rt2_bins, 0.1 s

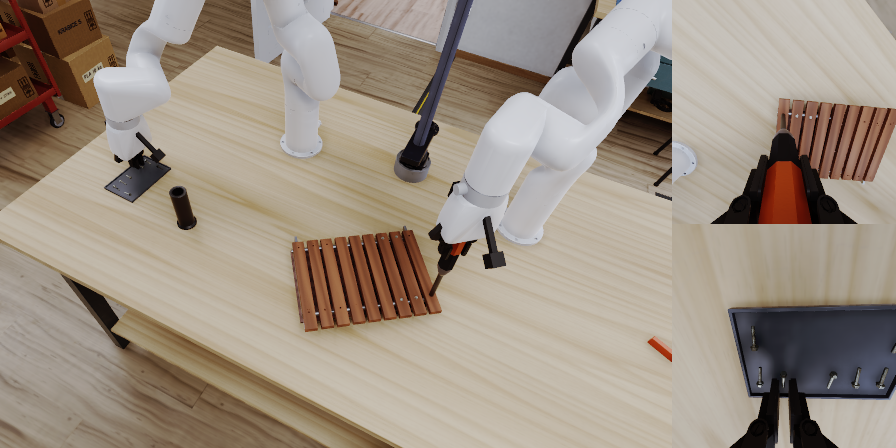R 367 -675 31, -5 -15 -99, 100 -8 -4, 9. L 400 176 235, 0 -1 -100, 66 -75 0, 31. Camera 958 134 887, -59 -21 -78, -42 90 8

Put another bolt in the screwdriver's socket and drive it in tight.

0 128 128 128 128 128 128 227 128 128 130 128 128 128 255
